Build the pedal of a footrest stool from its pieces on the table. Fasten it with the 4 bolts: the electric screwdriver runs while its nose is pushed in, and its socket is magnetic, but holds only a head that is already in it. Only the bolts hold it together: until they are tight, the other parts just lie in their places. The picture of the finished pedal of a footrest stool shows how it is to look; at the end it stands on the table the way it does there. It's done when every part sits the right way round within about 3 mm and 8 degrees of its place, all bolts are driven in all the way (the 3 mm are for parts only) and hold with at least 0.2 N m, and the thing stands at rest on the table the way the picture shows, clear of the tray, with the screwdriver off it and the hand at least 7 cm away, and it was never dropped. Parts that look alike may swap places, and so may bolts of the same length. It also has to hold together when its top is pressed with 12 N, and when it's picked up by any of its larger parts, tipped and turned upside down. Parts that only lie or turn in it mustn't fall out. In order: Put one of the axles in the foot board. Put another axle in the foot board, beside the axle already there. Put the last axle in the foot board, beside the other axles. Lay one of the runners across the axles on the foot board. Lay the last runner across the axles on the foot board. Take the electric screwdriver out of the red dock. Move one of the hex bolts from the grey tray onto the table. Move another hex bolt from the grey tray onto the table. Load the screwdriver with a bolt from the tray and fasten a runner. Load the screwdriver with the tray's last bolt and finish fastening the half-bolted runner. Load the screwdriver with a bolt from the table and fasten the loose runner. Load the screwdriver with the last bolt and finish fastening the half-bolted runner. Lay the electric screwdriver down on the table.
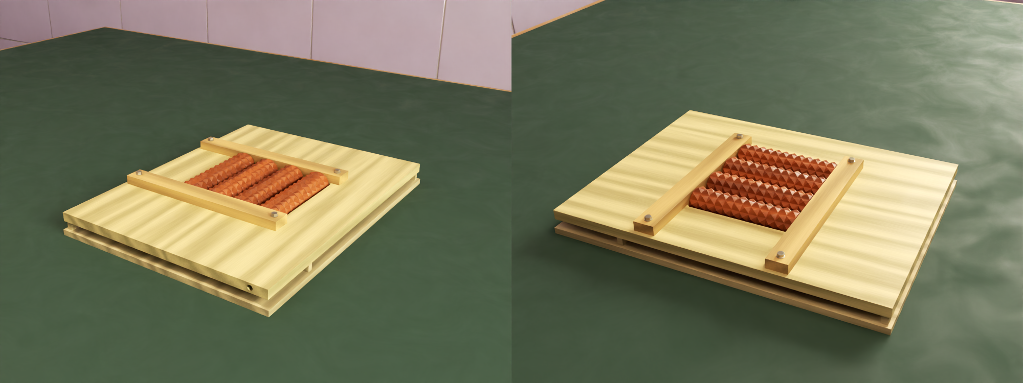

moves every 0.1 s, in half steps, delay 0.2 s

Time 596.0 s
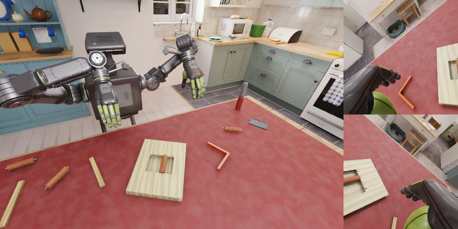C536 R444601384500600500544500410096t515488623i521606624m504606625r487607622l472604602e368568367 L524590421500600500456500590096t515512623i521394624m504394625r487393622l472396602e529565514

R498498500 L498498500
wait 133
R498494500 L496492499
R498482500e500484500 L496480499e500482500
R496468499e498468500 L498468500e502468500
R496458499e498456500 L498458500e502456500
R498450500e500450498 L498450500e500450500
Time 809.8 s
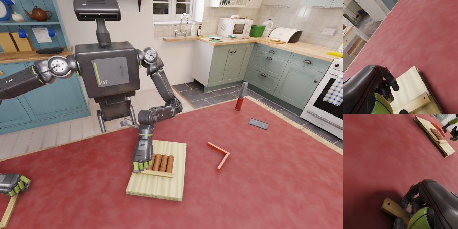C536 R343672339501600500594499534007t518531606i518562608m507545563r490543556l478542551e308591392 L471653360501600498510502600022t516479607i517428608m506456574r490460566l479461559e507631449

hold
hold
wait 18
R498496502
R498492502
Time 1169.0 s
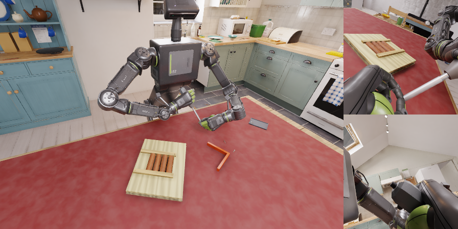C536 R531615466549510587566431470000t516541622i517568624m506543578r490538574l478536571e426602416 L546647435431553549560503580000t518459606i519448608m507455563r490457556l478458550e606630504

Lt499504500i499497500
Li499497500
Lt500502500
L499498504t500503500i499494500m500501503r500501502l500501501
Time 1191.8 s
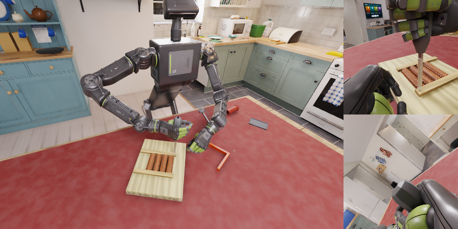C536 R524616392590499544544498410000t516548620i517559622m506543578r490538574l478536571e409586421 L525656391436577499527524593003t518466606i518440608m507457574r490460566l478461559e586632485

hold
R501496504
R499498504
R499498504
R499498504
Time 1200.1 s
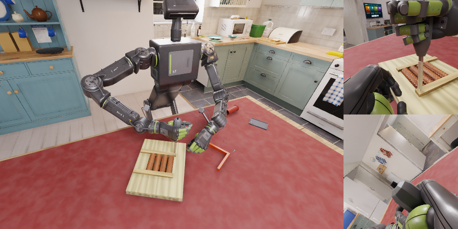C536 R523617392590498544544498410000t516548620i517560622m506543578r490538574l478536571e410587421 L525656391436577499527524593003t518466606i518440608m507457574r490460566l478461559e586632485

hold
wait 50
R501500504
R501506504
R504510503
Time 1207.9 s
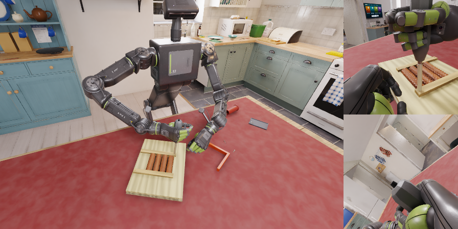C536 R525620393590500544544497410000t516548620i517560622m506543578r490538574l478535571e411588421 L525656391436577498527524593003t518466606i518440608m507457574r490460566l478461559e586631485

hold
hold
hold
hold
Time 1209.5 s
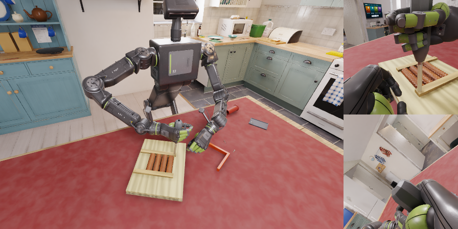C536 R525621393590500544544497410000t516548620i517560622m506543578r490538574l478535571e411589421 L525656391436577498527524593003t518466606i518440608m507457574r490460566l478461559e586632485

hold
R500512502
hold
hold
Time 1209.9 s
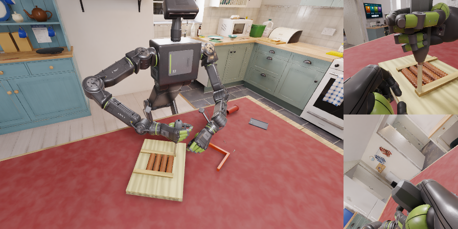C536 R525621393590500544544497410000t516548620i517560622m506543578r490538574l478535571e411589421 L525656391436577498527524593003t518466606i518440608m507457574r490460566l478461559e586632485

hold
hold
hold
hold
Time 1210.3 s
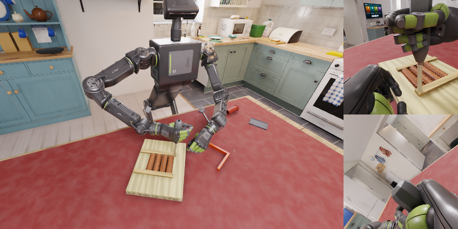C536 R525621393590500544544497410000t516548620i517560622m506543578r490538574l478535571e411589421 L525656391436577498527524593003t518466606i518440608m507457574r490460566l478461559e586632485

hold
hold
R497512504
hold
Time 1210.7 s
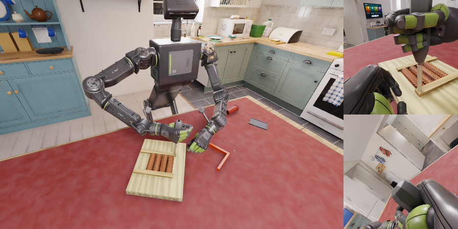C536 R525621393590500544544497410000t516548620i517560622m506543578r490538574l478535571e411589421 L525656391436577498527524593003t518466606i518440608m507457574r490460566l478461559e586632485

hold
hold
R500512502
hold
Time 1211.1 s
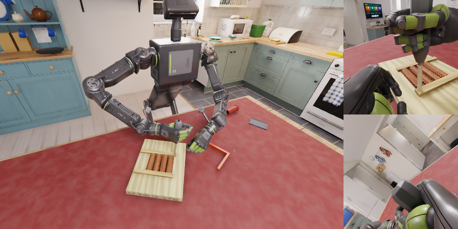C536 R524621393590500544544497410000t516548620i517560622m506543578r490538574l478535571e411589421 L525656391436577498527524593003t518466606i518440608m507457574r490460566l478461559e586632485

hold
hold
hold
hold
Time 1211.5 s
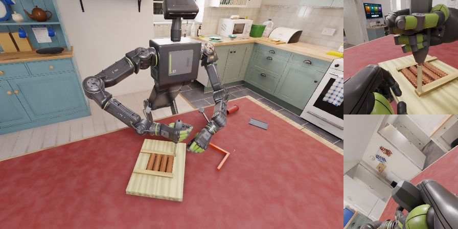C536 R525621393590500544544497410000t516549620i517560622m506543578r490538574l478535571e411589421 L525656391436577498527524593003t518466606i518440608m507457574r490460566l478461559e586632485

hold
hold
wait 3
Re485580546
hold
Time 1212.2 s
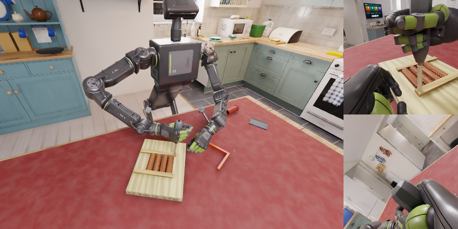C536 R525621393590500544544497410000t516549620i517560622m506543578r490538574l478535571e411589421 L525656391436577498527524593003t518466606i518440608m507457574r490460566l478461559e586631485

Rl501504489
hold
hold
hold
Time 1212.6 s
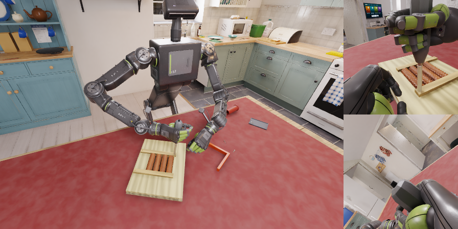C536 R524621393590501544544497410000t516549620i517560622m506543578r490538574l478535571e409598426 L525656391436577498527524593003t518466606i518440608m507457574r490460566l478461559e586632485

hold
hold
hold
hold
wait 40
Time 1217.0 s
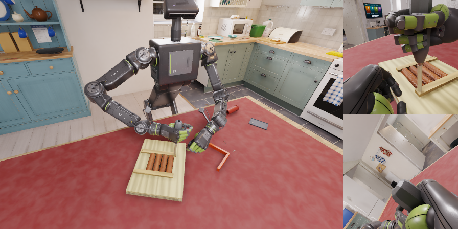C536 R524621393590500544544497410000t516549620i517560622m506543578r490538574l478535571e409598426 L525656391436577498527524593003t518466606i518440608m507457574r490460566l478461559e586632485

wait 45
R498510502 L509498506504498499500
R498506502 L524496513513496498500
R498500502 L541494518519492498500
R496492501 L554496525527490497500
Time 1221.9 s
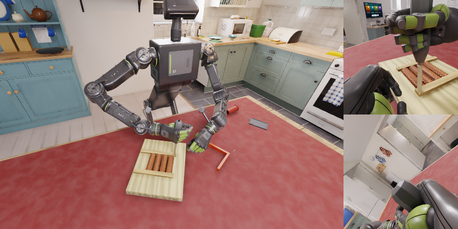C536 R524621393590500544544497410000t516549620i517560622m506543578r490538574l478535571e409598426 L525656391437577499526522594003t518466606i518440608m507457574r490460566l478461559e587631485

R496486501 L560494528531490498500
R496478501 L564492529533490496500
R498464502 L566492529533490496500
R502456502500498500500 L565492533533490496500
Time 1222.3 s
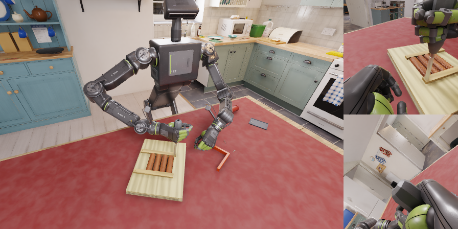C536 R524620392590499544544498410000t516549620i517560622m506543578r490538574l478535571e408597426 L536655396438578510520504598003t518466606i518440608m507457574r490460566l478461559e594629487

R511454498505496497500 L565492533533490496500
R520458490509494494500 L566494529533490496500
R530466483513492488500 L566496527533488496500
R537470479518490483500 L566494529533488496500
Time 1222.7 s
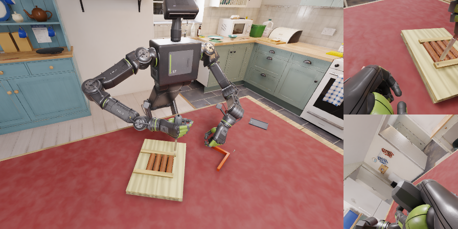C536 R524611392589496545545498411000t516549620i517560622m506543578r490538574l478535571e408594426 L551654403438575524511478597003t518466606i518440608m507457574r490460566l478461559e602625488

R540474475520488480500 L565496531533490496500
R544476474521488478500 L566494529533490498500
R546480474522488480500 L566494529533490498500
R544478476522488480500 L566496529533490496500
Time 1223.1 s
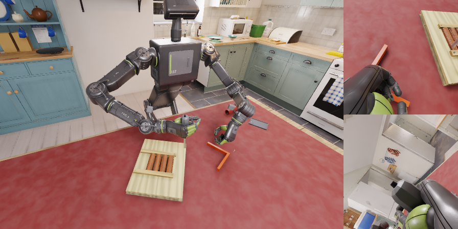C536 R531605387584478550552504415000t516549620i517560622m506543578r490538574l478535571e416596420 L565653410437569537502454589003t518466606i518440608m507457574r490460566l478461559e608620489

R539478477520488480500 L565496531533488496500
R535478478518490483500 L563496533530488494500
R530482482515492487500 L560496534524486491500
R521486488510494492500 L554498537517482487500
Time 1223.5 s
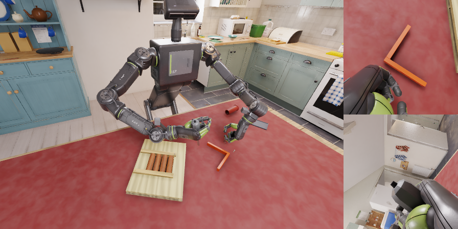C536 R540600381573456552561508421000t516549620i517560622m506543578r490538574l478535571e429601414 L579652416434559548494433574003t518466606i518440608m507457574r490460566l478461559e612614488

R511490496505498495500 L549498538509478484500e531488537
L545500540504476480500
L541500541500476478500
R500496502500500502500 L539502540501476476500
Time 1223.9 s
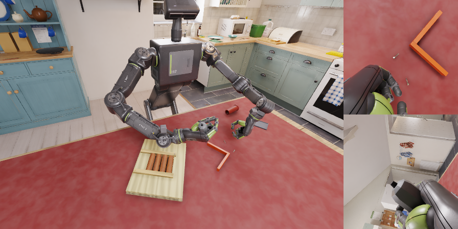C536 R545597377567446551566510425000t516549620i517560622m506543578r490538574l478535571e437602411 L592652424433558546478425562003t518466606i518440608m507457574r490460566l478461559e618611494

L539502540501474476500
L539502540500474478500
L540502543500474478500
L541502541501474476500
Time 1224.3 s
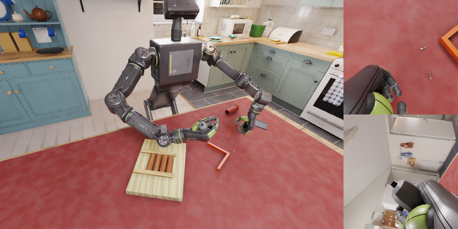C536 R545597377567446551565510425000t516549620i517560622m506543578r490538574l478535571e437602411 L601653432437570534453431555003t518466606i518440608m507457574r490460566l478461559e624610506

L541502541501474476500
L537502538501474476500
L537502538498474477500
L537502540500474478500
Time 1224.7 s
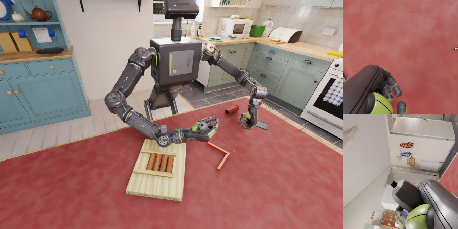C536 R545597377567446551565510425000t516549620i517560622m506543578r490538574l478535571e437602411 L611655440445581522431441543003t518466606i518440608m507457574r490460566l478461559e628608517

L537500540501476476500
L537502540501476476500
L537502542501474476500
L537504542501474476500
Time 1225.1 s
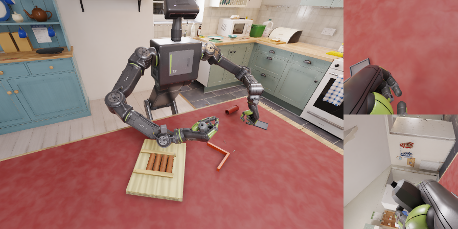C536 R545597377567446551565510425000t516549620i517560622m506543578r490538574l478535571e437602411 L619656447455588513416453529003t518466606i518440608m507457574r490460566l478461559e630606526

L537504542500474478500
L539502540501474476500
L539502540501474476500
L535502538499474475500e505490517
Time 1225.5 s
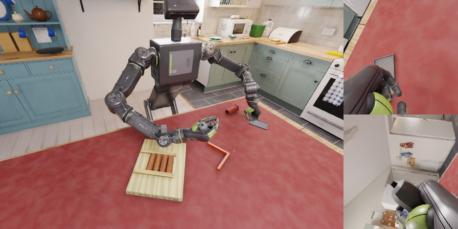C536 R545597377567446551565510425000t516549620i517560622m506543578r490538574l478535571e437602411 L629657457472596505404472509003t518466606i518440608m507457574r490460566l478461559e631603533

L533506537500474478500
R498496502 L532508535500476478500
L527512530500480482500
L518518520500486488500
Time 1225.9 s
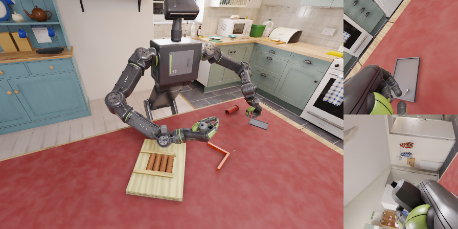C536 R545597377567446551565510425000t516549620i517560622m506543578r490538574l478535571e437603411 L637658464488599501401488492003t518466606i518440608m507457574r490460566l478461559e632601537

L510520512502492492500
L503518505
L500512502
hold
